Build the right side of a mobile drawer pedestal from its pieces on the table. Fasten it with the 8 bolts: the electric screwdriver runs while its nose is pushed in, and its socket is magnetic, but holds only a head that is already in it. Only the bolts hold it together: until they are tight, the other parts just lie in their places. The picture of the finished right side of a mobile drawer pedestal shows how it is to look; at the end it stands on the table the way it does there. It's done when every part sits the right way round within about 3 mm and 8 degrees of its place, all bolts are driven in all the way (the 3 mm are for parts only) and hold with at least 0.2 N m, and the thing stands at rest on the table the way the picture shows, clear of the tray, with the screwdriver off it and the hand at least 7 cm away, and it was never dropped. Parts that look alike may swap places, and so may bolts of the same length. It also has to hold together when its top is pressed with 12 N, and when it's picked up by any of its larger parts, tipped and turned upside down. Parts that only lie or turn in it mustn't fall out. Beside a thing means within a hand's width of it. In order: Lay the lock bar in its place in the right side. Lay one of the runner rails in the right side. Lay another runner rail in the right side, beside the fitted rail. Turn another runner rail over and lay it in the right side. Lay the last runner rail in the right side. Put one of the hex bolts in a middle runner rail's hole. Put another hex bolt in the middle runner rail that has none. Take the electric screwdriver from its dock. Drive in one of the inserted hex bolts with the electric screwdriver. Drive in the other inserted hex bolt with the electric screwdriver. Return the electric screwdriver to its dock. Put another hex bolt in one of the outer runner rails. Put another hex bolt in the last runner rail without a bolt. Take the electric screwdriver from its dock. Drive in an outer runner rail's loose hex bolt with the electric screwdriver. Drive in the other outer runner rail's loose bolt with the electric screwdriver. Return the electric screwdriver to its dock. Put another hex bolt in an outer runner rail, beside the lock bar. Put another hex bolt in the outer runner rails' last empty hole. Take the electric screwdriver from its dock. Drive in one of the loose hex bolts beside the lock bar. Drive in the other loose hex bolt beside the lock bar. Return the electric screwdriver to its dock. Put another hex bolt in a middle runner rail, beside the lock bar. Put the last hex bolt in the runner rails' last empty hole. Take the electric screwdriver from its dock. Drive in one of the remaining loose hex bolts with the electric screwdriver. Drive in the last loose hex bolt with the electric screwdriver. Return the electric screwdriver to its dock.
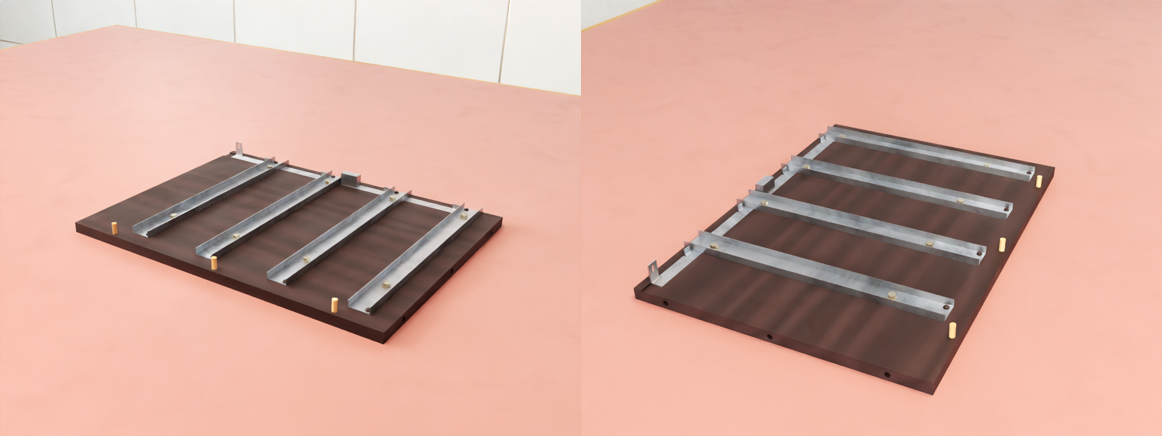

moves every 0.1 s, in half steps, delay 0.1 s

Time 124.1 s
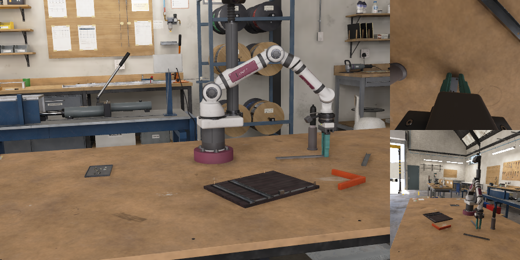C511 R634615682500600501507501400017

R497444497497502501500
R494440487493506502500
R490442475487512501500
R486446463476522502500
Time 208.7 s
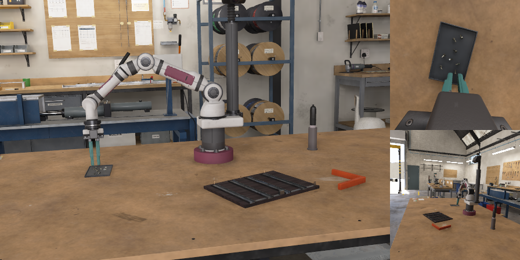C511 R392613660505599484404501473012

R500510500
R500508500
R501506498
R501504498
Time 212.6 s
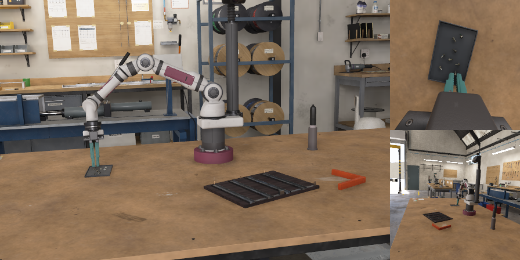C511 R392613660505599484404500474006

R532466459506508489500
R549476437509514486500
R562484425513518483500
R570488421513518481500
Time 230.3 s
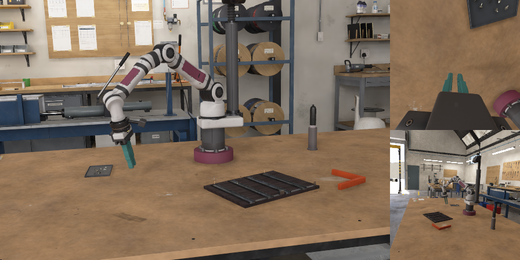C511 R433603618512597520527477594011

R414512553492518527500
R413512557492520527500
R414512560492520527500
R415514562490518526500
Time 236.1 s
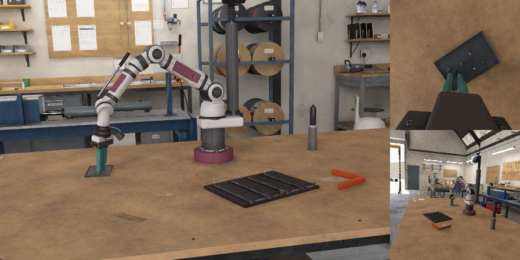C511 R402613640485598509552500586011

R500510500
R500506500
R500504500
hold
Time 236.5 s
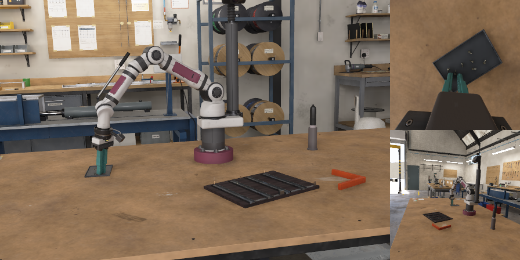C511 R402615640485598509552500586011

R500502500500500500489
hold
hold
hold
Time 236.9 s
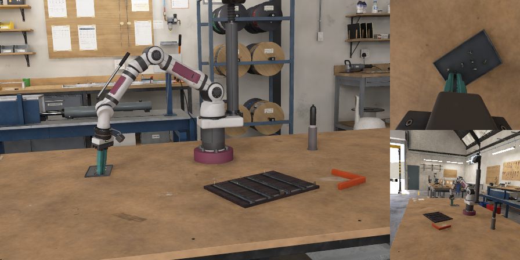C511 R402615640485598508552501586006

hold
hold
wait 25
R500500500
R500488500
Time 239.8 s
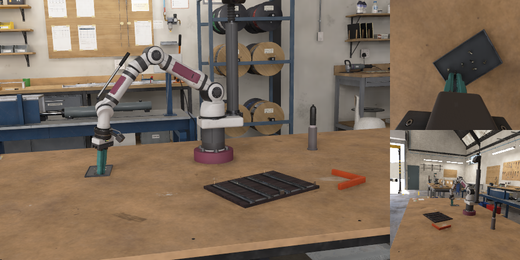C511 R402615640485598508552501586006

R503474499
R513464488501498496500
R527462474503494493500
R547470453507488486500
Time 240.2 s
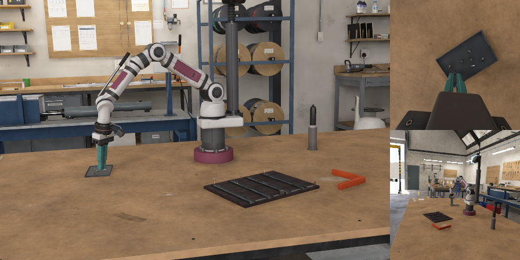C511 R404609638486599509551499586006

R567480440510486480500
R578488433508484478500
R582490434506482477500
R585490438506482477500
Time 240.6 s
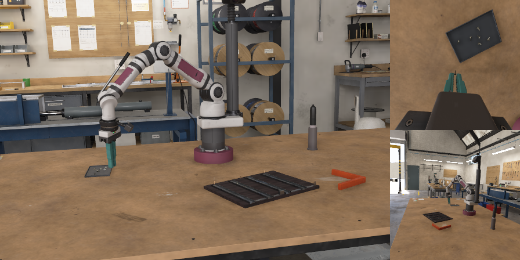C511 R419605625498599515540487591006

R585492442507484475500
R586494447507484475500
R587494449505484474500
R590494454503484474500
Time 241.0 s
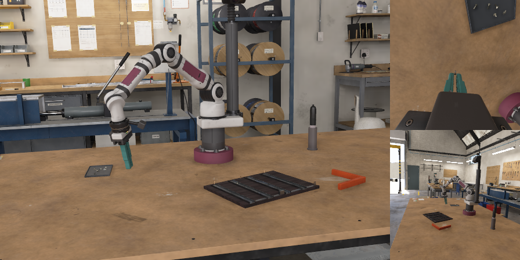C511 R438603613512597521525476594006

R590494459503484474500
R589494461503484475500
R588496464503484475500
R588498469503484474500
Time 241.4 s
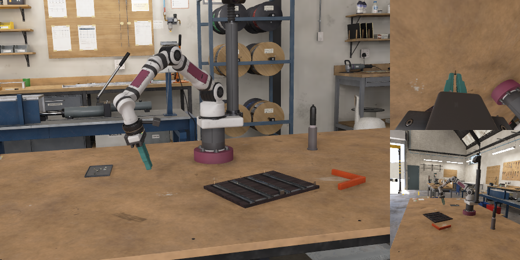C511 R457601605526593527508471595006

R590498471502484473500
R591498474502486473500
R591500478502486473500
R590500482500486472500
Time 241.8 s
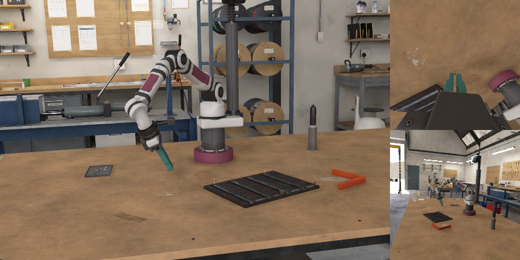C511 R477601599539586533491468594006

R589500484500486472500
R588500486500488472500
R587502490498488471500
R588504494498488471500
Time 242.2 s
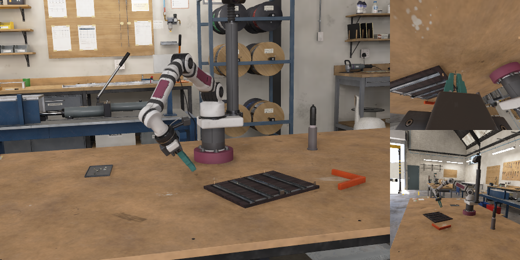C511 R496601596551577538475471593006

R587504496498488471500
R586504498497490473500
R587504500495490473500
R586506504496490471500
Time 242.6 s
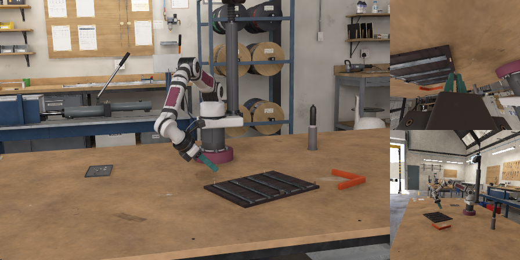C511 R518602596563565542460481590006

R585508506496492471500
R585508508496492471500
R583508512495492473500
R576510513495494475500
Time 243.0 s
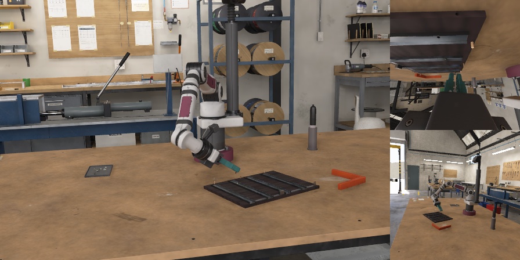C511 R534603597571554545452491587006

R566514512496496477500
R546520509497496484500
R526522505497498490500
R512520502
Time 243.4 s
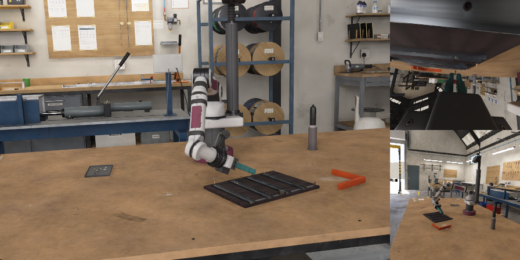C511 R547607600577544547448500585006

R504516501
R500508500500500500500
hold
hold
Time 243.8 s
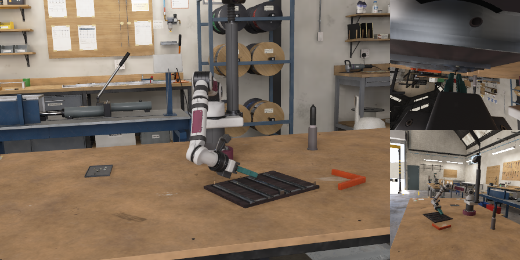C511 R548609600577544547448501585006

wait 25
R500502500501500503500
R500504500502500505500
R500504500
R500504500
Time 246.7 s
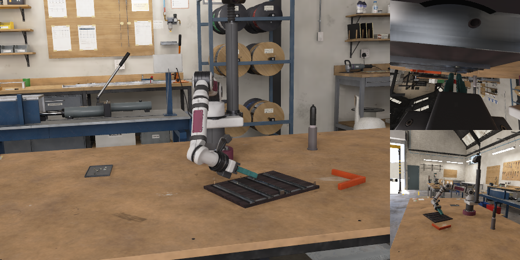C511 R548610600576545547448499585006

R500506500
R500506500
hold
R500502500
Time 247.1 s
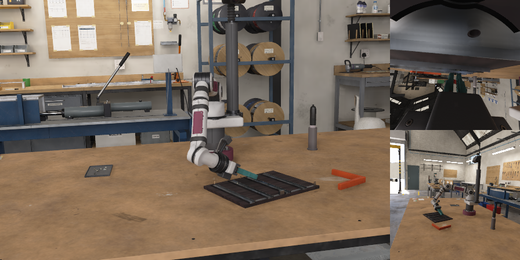C511 R548611600576545547448499585006

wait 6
R500502500
R500504500
R500506500
hold
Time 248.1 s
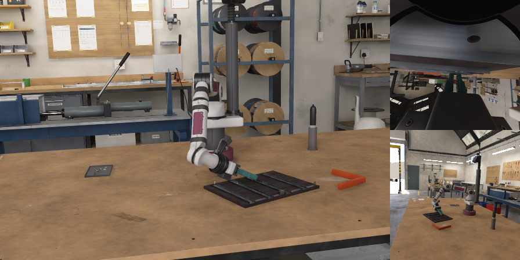C511 R548611600576545547448499585006

hold
hold
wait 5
R500502500499500497500
R500502500497500497500
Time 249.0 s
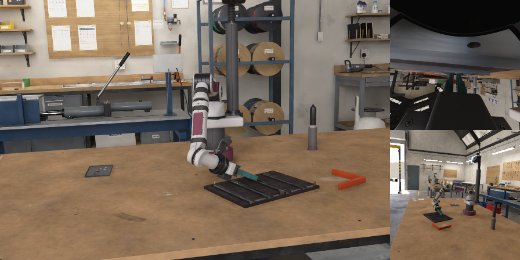C511 R548612600577544547448500585006

R500502500497500497500
R500502500497500497500
R500500500498500499514
R500500500499500502505
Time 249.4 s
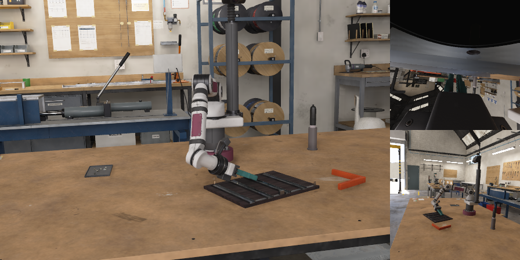C511 R548612600578543546448502585006

R500500500500500500500
hold
hold
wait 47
R500494500
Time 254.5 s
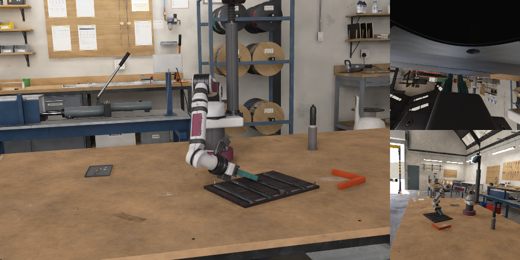C511 R548612600578543546448502585011

R500480500
R502468501498498499500
R509462503492496499500
R519464507484492496505
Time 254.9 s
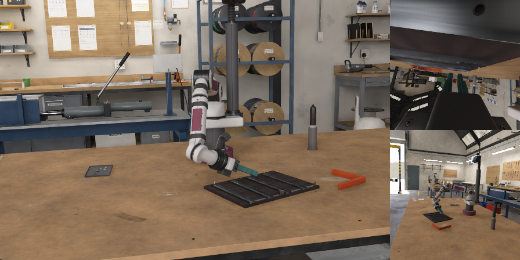C511 R548606600577544546447505585011

R526472512477484494500
R533480514473480492504
R535484515471480491500
R535486515471480491500
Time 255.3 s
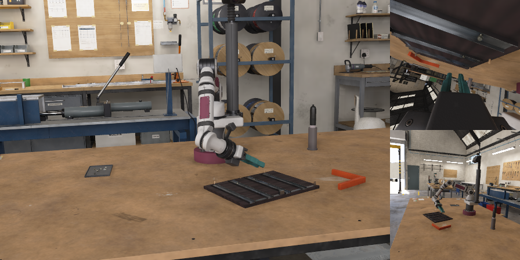C511 R555601603574550546438524574015

R535486515472478490500
R534484517472478490500
R534484517471478491505
R534486517471478491503
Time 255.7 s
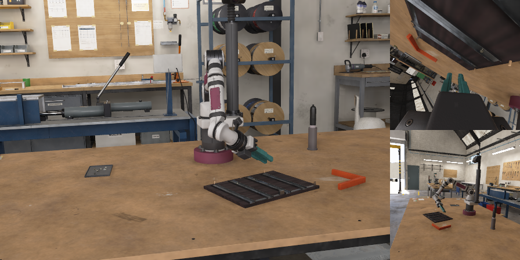C511 R563598606570555546429543556015

R534486519474476490500
R533486521474476490500
R533488521473476492500
R534486519473476492503
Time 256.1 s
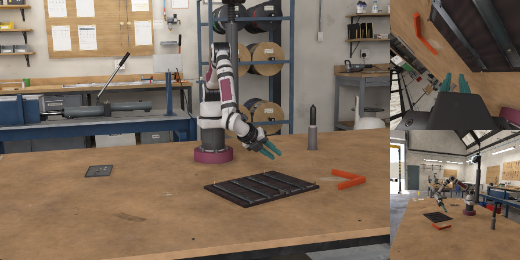C511 R569595610566559546425556534018

R532486518474474490500
R531488520476474491504
R532488523476474491500
R532486523476472491500
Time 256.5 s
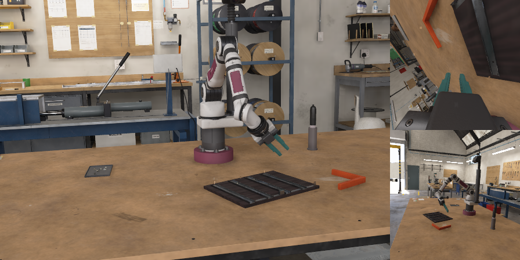C511 R577592614561565546425565507022

R532488523478472492500
R530488522478472492503
R530488524478472490500
R531488526478472490500
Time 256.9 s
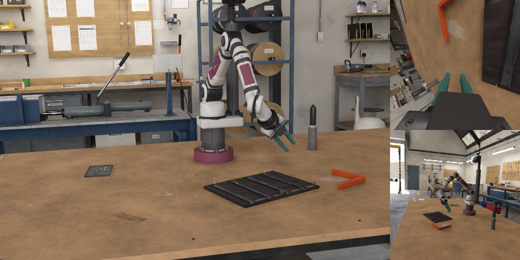C511 R584589619555569547431569479025

R531488524478472490500
R531488524480470490503
R529488526479470492500
R528490528479470492500
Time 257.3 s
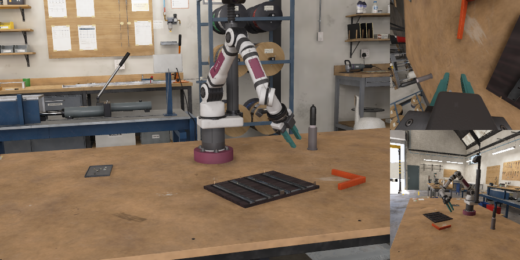C511 R591587625550573547443568454028

R528490528482470491500
R528490528482470491500
R528490528482470491500
R528490528482468491504
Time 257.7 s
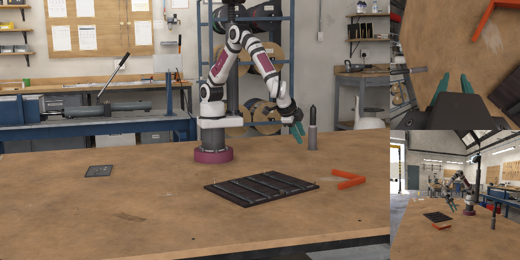C511 R597585631543577546461562432028

R527490529485468490500
R527490529485468490500
R527490529484468492500
R527490531486468493500
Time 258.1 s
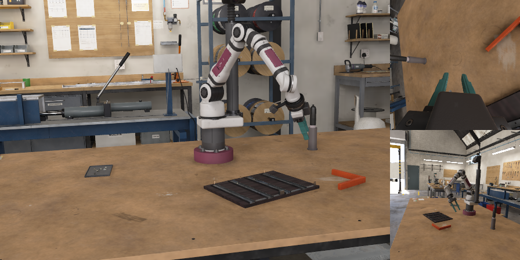C511 R603582638537581546484555418032

R526490533486468491500
R526490533486466491503
R526490533488466491500
R525492535488466491505
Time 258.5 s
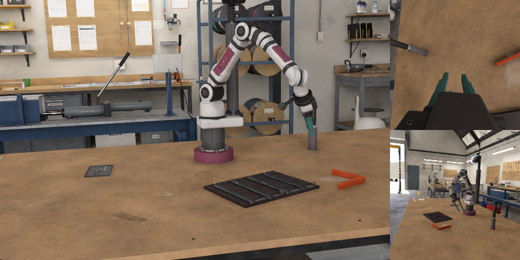C511 R609580645530584546509545411035

R525492535488466491500
R525492535488466491500
R523492536490466492500
R523492536491466490500
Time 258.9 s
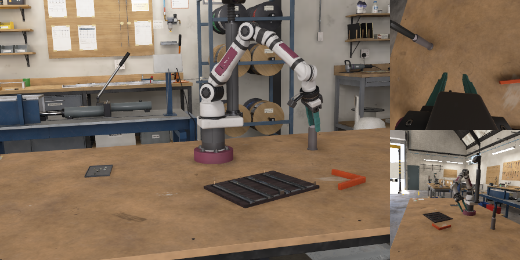C511 R615578654523586545535536413037

R522492538493466491500
R524492539492464493504
R521494540492464493500
R521494540493464491505
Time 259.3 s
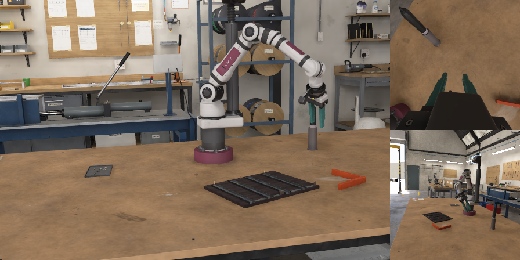C511 R620577662516588544559527424037

R521494540495464492500
R521494542495464492500
R521492542495466492500
R519492541496466492503
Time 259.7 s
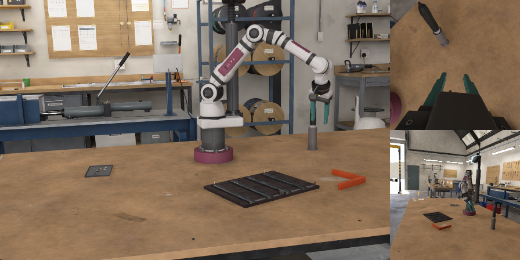C511 R624575672509590543579520442042

R518494543496464492500
R517496545496464492500
R517496545498464493500
R517494547500464494500
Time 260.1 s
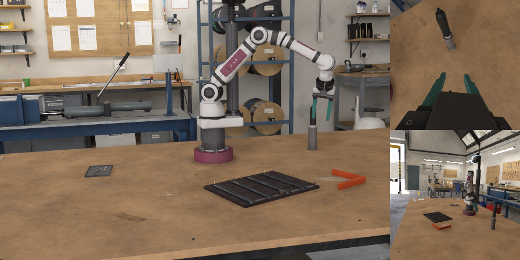C511 R628574683501591542594513469045

R517494547500464494500
R515494546501464492504
R514496548501464492500
R514496550501464492505
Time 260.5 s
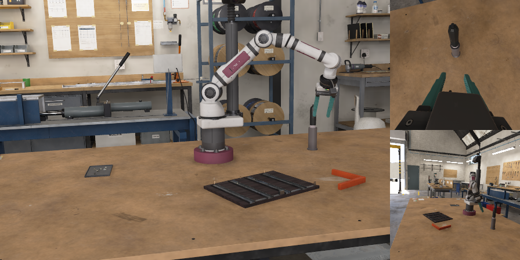C511 R631573693495591541599509493047

R514496550503464493500
R511496551502464494500
R511496551504464495500
R510502548505468493500
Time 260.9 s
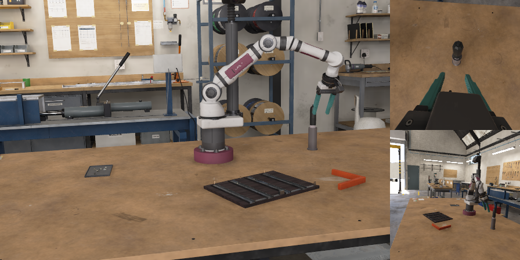C511 R633572706486591540597504525050

R505516544504476495505
R499526536503486497500
R496530522501494498497
R496524511501498498500
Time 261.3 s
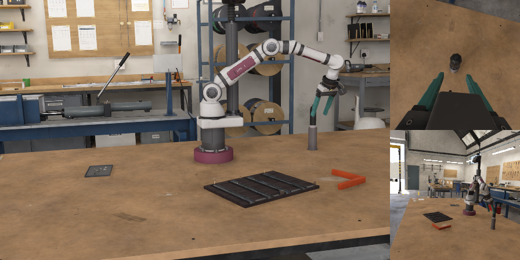C511 R633577713483591539593501537055

R498512506
hold
hold
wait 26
R499502504500498500500
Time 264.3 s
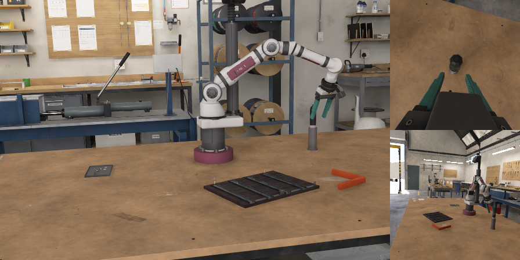C511 R632578714484590539593500537052

R497506507500494500500
R493514512500486500500
R489522519500480500500
R485526522500480500500
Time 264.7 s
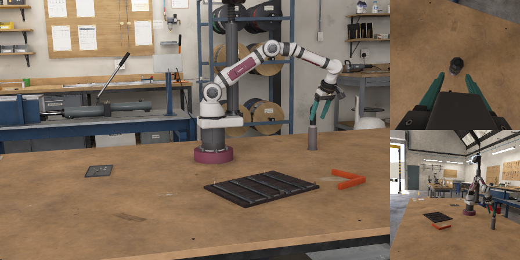C511 R631580716481590538590500544052

R487526525500482500500
R488524526500488500500
R489524524500494500500
R491520518
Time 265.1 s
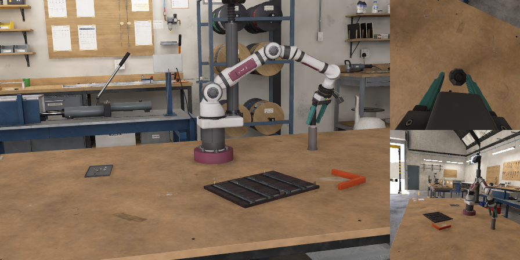C511 R628586722477591536584501554052

R496512511500500500460
R497506507500500500460
R499502504500500500460
R500500500500500500460
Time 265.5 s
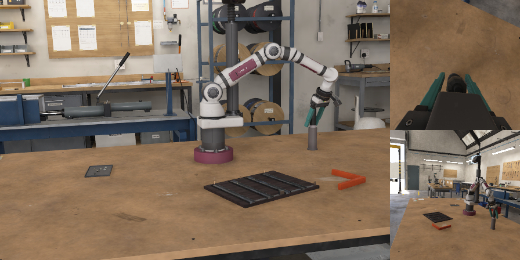C511 R627589724476591535584501554042

R501500498500500500465
R501500498
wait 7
R501492498
R501482498
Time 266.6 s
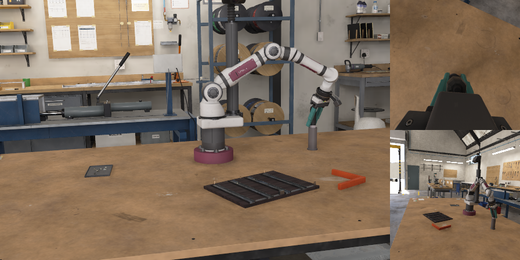C511 R627588724476590536584501554027

R500464500
R500444500
R500430500
R500426500
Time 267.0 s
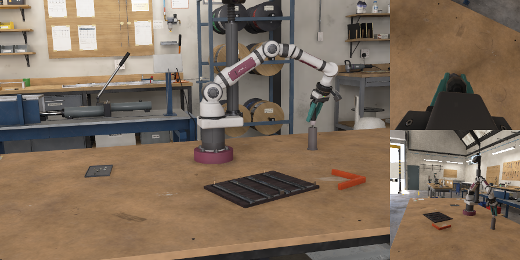C511 R627581724477591535584501554027

R500428500
R500432500
R500448500
R500466500
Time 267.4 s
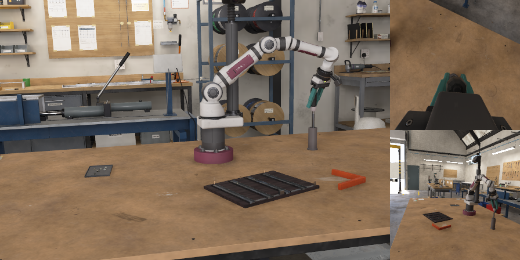C511 R627564724477591535584501554027

R499480502
hold
R500498500
hold
